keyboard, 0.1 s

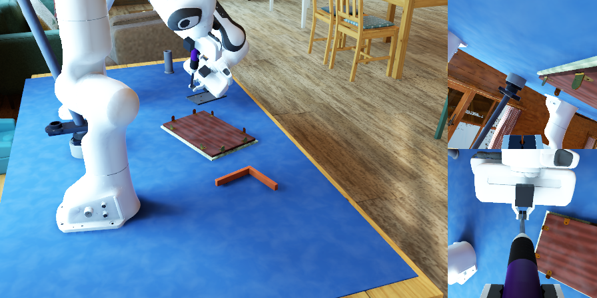R -107 479 1564, -16 87 48, 73 43 -53, 31. L -130 652 1670, -72 45 -53, 69 44 -57, 1. Camera 758, -1 49 87, 100 2 0

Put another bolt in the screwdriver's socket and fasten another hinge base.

R> x31 L> r1 x1
